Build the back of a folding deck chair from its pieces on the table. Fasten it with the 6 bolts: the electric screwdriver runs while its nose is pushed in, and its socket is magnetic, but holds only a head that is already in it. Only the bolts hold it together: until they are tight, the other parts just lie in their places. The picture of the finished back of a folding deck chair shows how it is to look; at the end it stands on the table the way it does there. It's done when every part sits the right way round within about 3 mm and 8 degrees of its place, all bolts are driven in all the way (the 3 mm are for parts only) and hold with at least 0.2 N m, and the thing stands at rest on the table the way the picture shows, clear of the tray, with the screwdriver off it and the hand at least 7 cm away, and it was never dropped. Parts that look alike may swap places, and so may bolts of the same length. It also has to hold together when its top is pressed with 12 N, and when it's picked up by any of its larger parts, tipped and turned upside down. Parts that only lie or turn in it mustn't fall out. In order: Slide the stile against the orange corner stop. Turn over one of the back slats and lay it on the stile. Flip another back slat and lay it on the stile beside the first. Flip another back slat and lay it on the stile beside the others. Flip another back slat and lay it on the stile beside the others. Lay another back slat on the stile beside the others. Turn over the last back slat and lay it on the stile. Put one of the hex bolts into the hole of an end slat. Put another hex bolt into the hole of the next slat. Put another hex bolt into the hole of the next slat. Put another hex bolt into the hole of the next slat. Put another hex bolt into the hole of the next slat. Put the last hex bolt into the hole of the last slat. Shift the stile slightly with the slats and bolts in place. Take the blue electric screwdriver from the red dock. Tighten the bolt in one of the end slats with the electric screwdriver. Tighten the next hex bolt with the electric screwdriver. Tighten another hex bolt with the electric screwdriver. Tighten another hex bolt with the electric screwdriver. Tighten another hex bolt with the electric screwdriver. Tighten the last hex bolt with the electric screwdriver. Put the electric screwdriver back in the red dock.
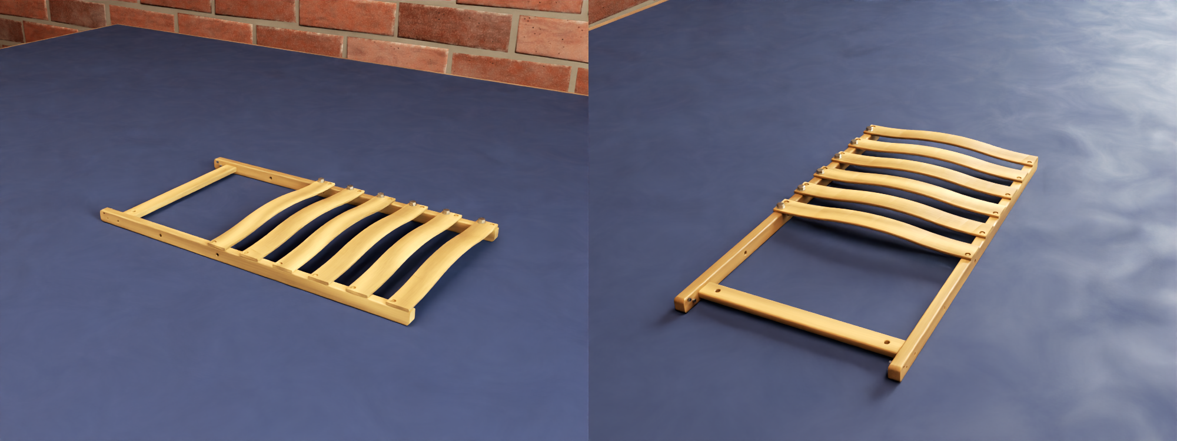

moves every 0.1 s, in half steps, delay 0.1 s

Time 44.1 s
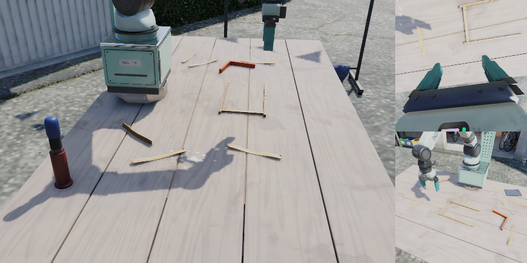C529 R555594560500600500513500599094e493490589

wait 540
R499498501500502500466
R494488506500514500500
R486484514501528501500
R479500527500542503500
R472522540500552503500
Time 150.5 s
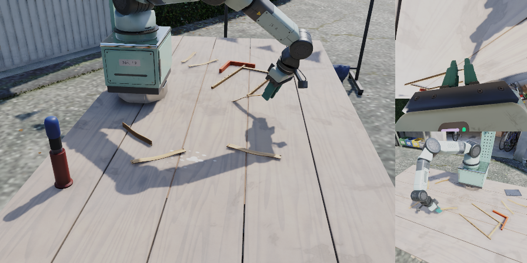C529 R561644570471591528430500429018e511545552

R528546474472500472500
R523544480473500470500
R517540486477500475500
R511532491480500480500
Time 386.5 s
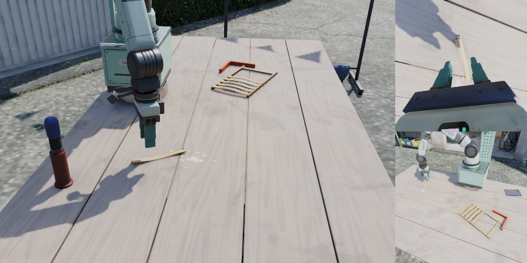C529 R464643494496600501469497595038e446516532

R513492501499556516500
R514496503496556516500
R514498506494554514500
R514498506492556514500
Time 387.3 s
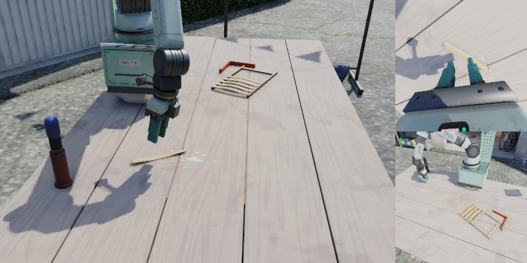C529 R470642495477597503547508588032e471516537

R516502507483556514500
R516504510482554513500
R517504508480554511500
R517506506479552510500
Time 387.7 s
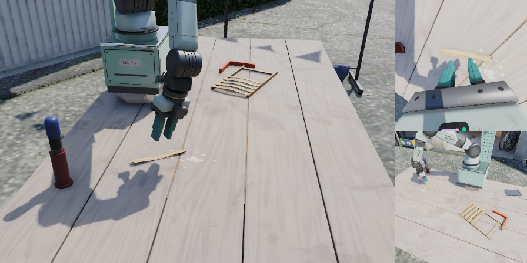C529 R473642497469595502576524560032e484519541

R517506506477552511500
R516508507476552510500
R516508510475552509500
R514508508473552507500
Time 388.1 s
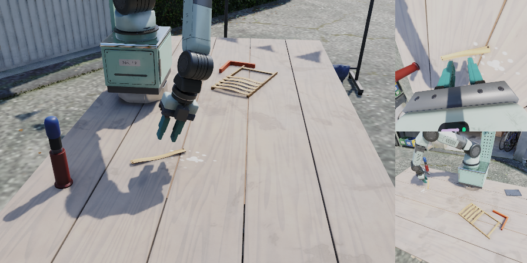C529 R476644498462593499590537522032e495523547

R514508508472550509500
R514510508470550507500
R514510508469548506500
R516510507469548506500
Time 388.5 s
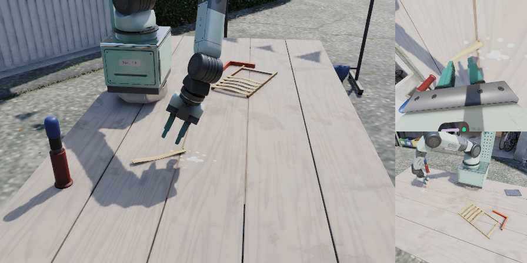C529 R479645500457590495589542481032e506528554

R516510507466548506500
R513510507465546504500
R511512508463544503500
R511514508463544500500
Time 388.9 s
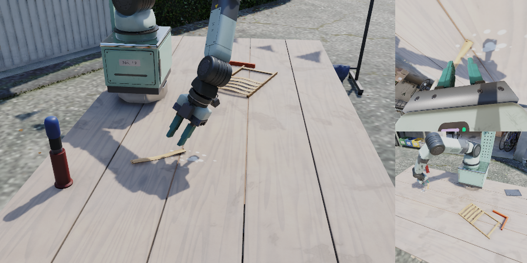C529 R482648502451586489574534442032e516536562

R511516508460542500500
R511516508460540500500
R509514508463534500500
R506512506470528499500
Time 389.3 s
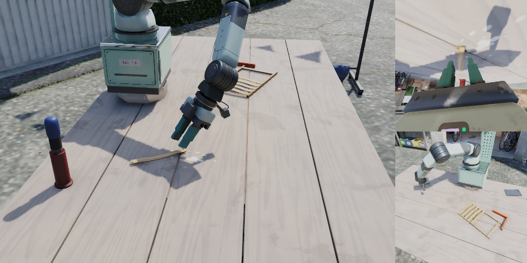C529 R485651504446582480552514416032e525545572

R503512503477520500500
R500510500483512500500
hold
R499502499
